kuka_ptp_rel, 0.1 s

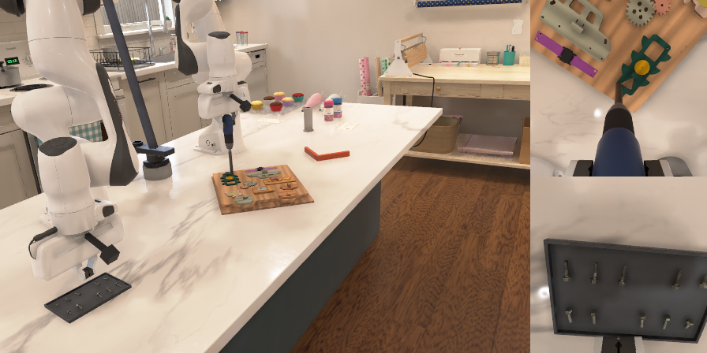R joints -23 15 -13 153 17 12 -49, 375 -617 52, 0 0 -100, -4 -100 0, 2. L joints 22 -24 35 162 21 40 26, 270 76 198, 0 0 -100, -21 -98 0, 35. Camera 1167 -1151 567, -50 80 -35, 86 51 -6

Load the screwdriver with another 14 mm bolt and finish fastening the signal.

R: GRIP(0.0)
L: PTP_REL {A1 0.07, A2 -0.24, A3 -0.05, A4 -0.12, A5 0.02, A6 0.35, A7 0.05}
L: GRIP(24.6)
